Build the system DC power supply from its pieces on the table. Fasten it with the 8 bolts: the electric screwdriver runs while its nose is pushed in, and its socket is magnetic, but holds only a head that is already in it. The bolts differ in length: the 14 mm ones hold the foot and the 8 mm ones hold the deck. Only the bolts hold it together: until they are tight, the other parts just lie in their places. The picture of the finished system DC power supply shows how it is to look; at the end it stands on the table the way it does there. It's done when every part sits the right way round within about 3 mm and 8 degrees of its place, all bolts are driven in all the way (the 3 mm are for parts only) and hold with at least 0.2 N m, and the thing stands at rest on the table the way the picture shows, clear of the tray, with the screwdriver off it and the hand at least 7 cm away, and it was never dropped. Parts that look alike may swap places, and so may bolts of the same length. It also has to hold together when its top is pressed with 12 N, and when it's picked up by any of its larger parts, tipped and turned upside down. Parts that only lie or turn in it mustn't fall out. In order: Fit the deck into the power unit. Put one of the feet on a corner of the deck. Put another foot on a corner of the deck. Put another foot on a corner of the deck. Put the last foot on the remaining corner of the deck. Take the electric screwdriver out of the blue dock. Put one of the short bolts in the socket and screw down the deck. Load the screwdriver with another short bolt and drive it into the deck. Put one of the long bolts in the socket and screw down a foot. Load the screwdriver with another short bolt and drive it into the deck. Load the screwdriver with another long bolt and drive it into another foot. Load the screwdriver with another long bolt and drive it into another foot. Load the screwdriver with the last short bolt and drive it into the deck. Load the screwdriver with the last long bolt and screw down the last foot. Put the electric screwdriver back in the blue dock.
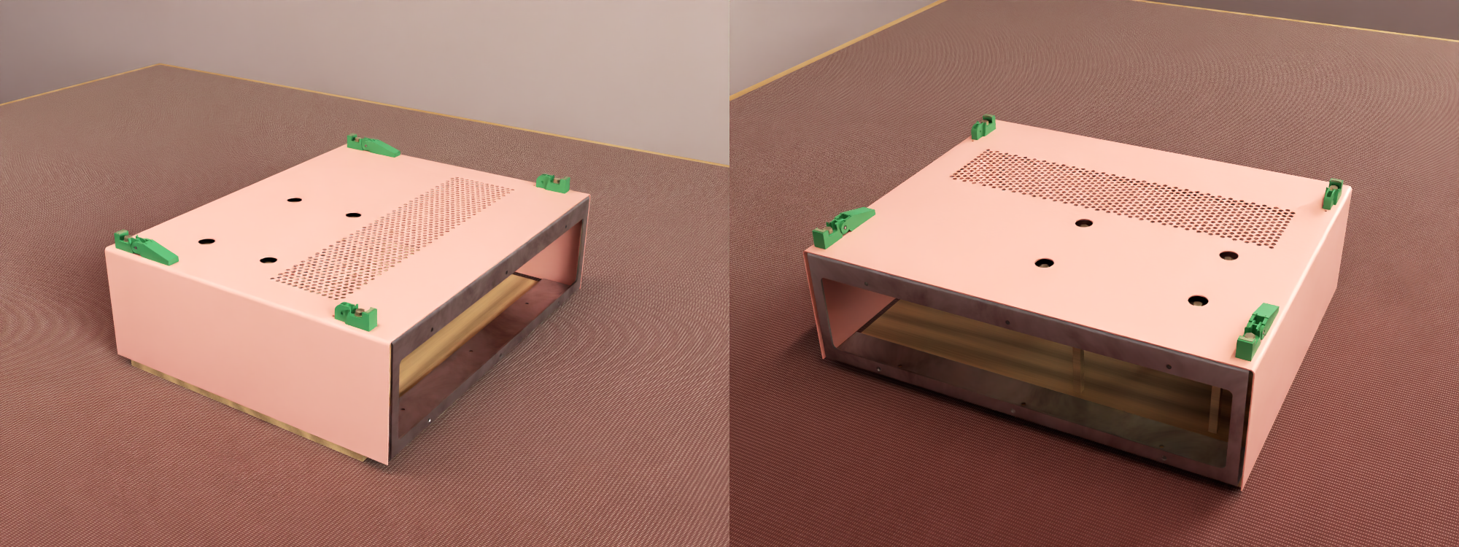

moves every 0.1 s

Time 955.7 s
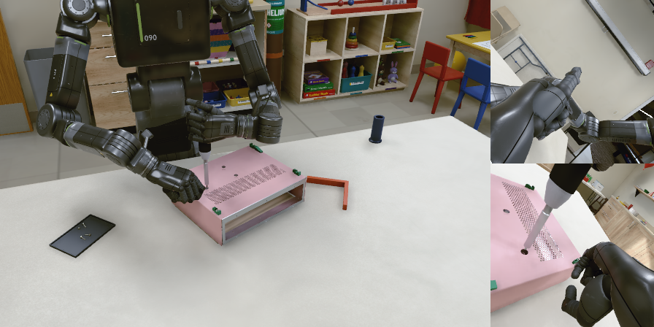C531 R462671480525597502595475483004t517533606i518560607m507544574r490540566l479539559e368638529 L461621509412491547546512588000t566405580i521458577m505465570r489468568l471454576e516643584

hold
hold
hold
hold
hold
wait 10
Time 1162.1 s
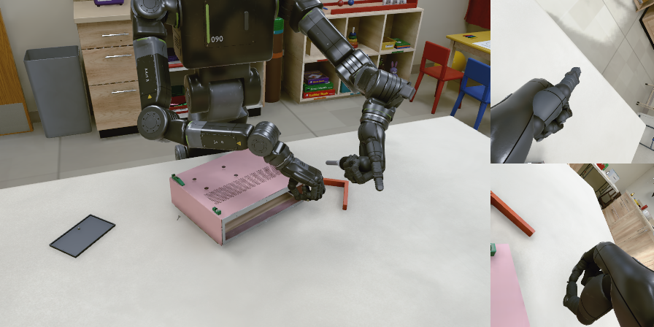C531 R541677488510599489598488486000t518539606i519552608m507544570r490541562l479540557e440636522 L548623435416532456450424541000t565405580i521461575m505468566r488469566l471454577e577605545

R494472499496492500500m500500497r500500497
R491460499495489499500l501501498 L499498501
R490453498494487499500m500500497r500501497l501501498
R494451497493486500500m500500497r500501497l501501498
R501457498493486500500m500500497l500500498
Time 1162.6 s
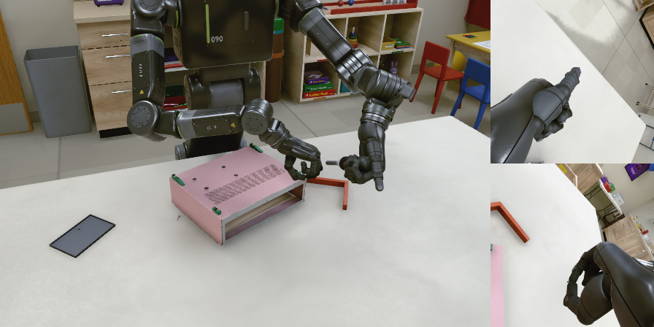C531 R538657486514597482599487506000t517539606i519552608m507544565r490542558l479541553e436629513 L548623435416532456450424541000t565405580i521461575m505468566r488469566l471454577e577605545

R512468498494487500500m500501498r500501498l500500498
R519479499496489500500m500501498
R522486500497492500500i501496498r499501499l500501499
R518491501498495500500
R510495501
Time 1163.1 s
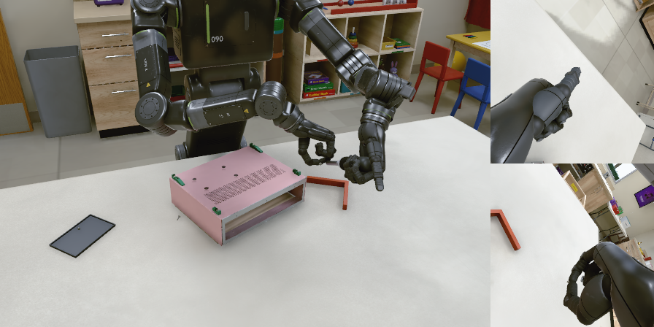C531 R547647485517596477596488524000t517539606i520552608m507545563r490543556l478542551e444621508 L548623435416532456450424541000t565405580i521461575m505468566r488469566l471454577e577605545

R502498501499499500500
hold
hold
hold
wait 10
Rt501504498
